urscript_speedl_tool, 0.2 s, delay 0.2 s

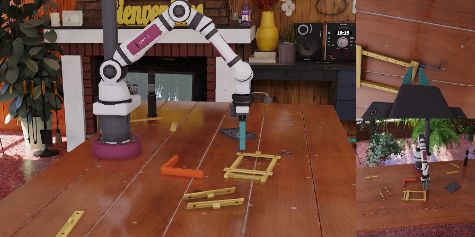R 209 473 1619, 1 100 0, 14 0 99, 16. Camera 514, 0 23 97, 100 1 0

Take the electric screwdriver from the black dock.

speedl(in_tool([-0.012, 0.202, -0.073, 0.03, -0.04, -0.97]), a=5)
rq_move(79)
